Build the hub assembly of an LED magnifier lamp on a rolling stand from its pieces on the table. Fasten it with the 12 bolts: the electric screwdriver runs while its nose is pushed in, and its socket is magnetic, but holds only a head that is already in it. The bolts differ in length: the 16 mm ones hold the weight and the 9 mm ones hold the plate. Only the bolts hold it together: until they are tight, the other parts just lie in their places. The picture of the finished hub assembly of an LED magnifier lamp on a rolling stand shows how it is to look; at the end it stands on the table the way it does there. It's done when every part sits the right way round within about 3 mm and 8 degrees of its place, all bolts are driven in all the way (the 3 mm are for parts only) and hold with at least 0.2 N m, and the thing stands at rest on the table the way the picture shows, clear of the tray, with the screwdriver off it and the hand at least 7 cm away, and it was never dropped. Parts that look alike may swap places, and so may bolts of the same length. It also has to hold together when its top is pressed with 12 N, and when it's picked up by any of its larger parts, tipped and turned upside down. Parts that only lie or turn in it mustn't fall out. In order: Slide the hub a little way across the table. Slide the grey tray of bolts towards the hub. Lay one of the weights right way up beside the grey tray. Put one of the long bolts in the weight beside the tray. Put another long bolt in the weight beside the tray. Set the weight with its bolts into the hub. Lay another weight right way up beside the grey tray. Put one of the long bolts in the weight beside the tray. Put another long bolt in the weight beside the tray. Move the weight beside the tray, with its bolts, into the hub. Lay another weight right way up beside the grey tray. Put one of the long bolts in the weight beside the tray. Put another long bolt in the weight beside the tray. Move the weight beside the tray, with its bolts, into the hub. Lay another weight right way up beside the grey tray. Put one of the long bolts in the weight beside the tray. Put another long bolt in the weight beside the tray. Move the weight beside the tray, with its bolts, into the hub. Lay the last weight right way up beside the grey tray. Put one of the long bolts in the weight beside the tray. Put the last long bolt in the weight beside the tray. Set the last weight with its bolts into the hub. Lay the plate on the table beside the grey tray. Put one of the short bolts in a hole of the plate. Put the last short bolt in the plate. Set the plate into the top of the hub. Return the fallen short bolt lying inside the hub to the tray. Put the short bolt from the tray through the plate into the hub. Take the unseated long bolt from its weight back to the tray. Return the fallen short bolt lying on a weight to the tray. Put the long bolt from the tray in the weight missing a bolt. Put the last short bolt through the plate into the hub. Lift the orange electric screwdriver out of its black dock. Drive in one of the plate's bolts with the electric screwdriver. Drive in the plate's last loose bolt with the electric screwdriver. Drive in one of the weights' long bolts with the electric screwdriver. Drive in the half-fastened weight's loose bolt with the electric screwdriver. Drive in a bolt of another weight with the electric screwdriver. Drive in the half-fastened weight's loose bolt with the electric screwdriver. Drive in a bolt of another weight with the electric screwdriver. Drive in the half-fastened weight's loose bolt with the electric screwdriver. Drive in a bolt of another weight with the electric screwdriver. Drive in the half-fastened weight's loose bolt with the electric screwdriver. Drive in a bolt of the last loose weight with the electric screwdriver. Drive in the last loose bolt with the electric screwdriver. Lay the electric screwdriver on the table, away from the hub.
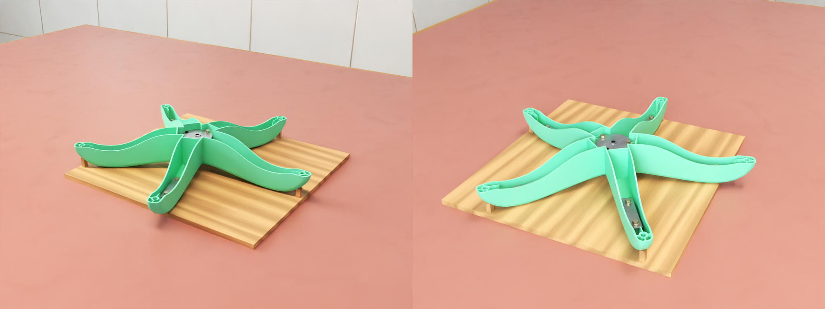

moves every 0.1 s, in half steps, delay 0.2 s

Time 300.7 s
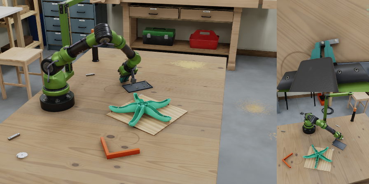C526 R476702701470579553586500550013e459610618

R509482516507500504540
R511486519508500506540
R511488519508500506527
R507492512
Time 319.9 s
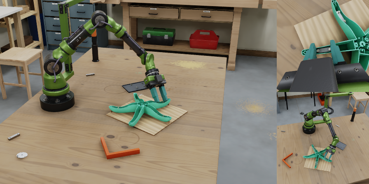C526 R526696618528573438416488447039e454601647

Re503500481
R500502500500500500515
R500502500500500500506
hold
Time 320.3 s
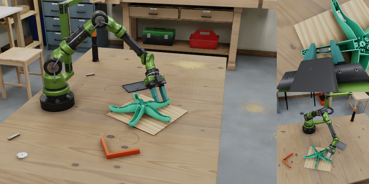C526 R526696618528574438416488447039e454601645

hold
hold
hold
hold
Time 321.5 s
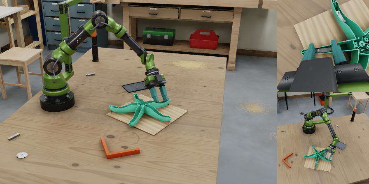C526 R526695618528574438416488447045e454600645

Re503500481
hold
hold
hold
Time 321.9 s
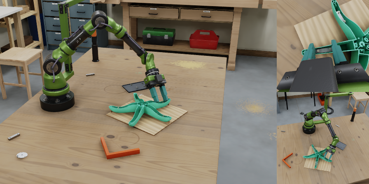C526 R526695618528574438416488447045e454600642

hold
hold
hold
hold
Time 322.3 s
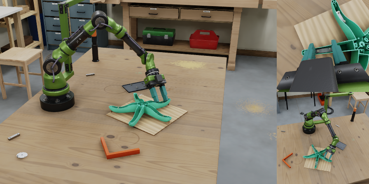C526 R526695618528574438416488447045e454600642

hold
hold
hold
hold
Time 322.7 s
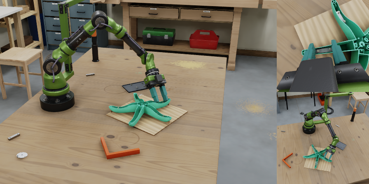C526 R526695618528574438416488447045e454600642

hold
hold
hold
hold
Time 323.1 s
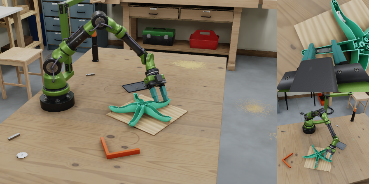C526 R526695618528574438416488447045e454600642

hold
hold
hold
hold
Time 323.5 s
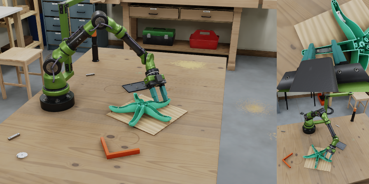C526 R526695618528574438416488447045e454600642

hold
hold
hold
hold
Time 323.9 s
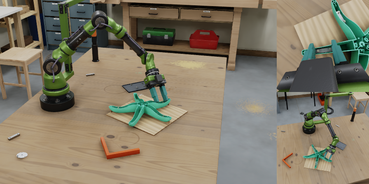C526 R526695618528574438416488447045e454600642

hold
hold
hold
hold
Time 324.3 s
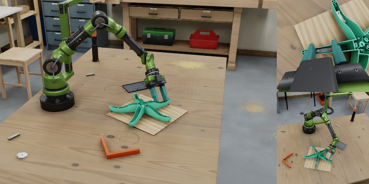C526 R526695618528574438416488447045e454600642

hold
hold
hold
hold
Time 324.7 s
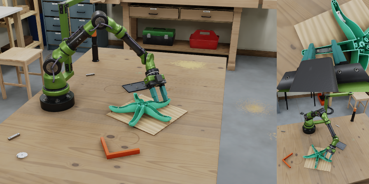C526 R526695618528574438416488447045e454600642

hold
hold
hold
hold
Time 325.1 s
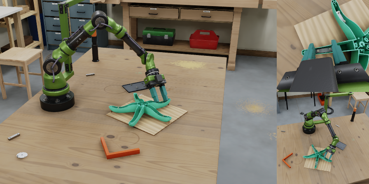C526 R526695618528574438416488447045e454600642

hold
hold
hold
hold
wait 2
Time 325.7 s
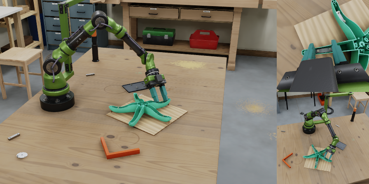C526 R526695618528574438416488447045e454600642

hold
hold
hold
hold
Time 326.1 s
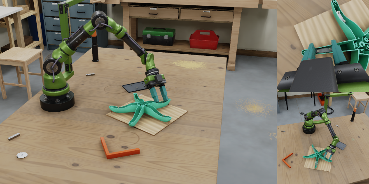C526 R526695618528574438416488447045e454600642

hold
hold
hold
hold
hold
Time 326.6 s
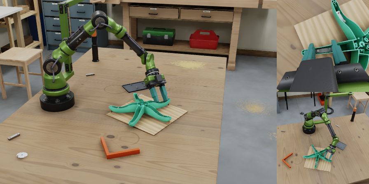C526 R526695618528574438416488447045e454600642

hold
hold
hold
hold
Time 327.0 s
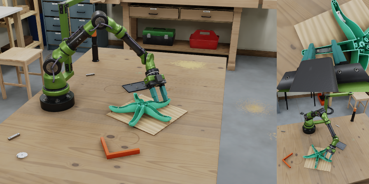C526 R526695618528574438416488447045e454600642

R500494500
R500472500
R494456508502500501539
R473462533504502501500
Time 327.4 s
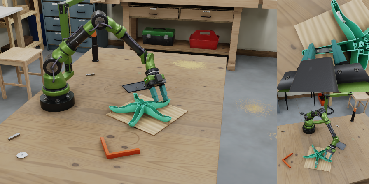C526 R526693618528574438416487447045e453599642

R454476554506504502500
R445490571509504504500
R439500577511504505500
R436504578511504505500
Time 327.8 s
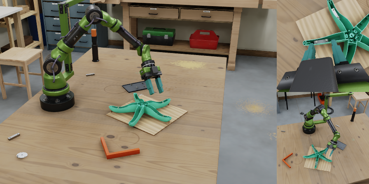C526 R518687629526577442415489448059e446593644

R436504578511504505500
R438504579511504505500
R438504579511504505500
R437504580513506506500
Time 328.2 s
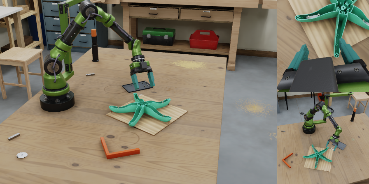C526 R504688646522582448414490450084e440589648

R438504579513506506500
R439504580514504504500
R438504581516504506500
R440502583516506506500
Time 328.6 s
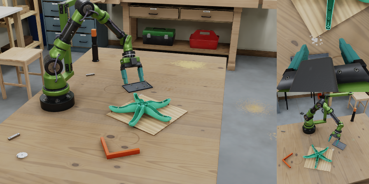C526 R491688662517587454413492452084e437587651

R441504581514506504500
R439504580514504504500
R438504581516504506500
R438502581516506506500
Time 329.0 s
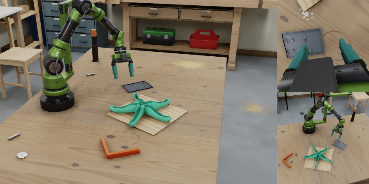C526 R478689680513592464411494454084e433586654

R438502579516506506500
R436502578516506506500
R434504576516506506500
R431504574517504504500
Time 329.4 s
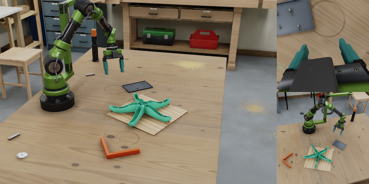C526 R462690699507597475410496458084e437588655

R426502571517504504500
R424502567516506506500
R422502563516506506500
R420502562515504503500
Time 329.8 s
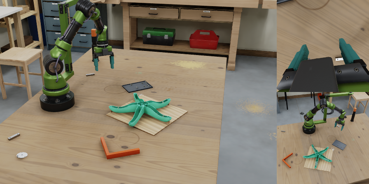C526 R448690713504599485408498460084e437589658

R421506558515504503500
R426516546514504504500
R440528532511504502500
R467542517506502502500
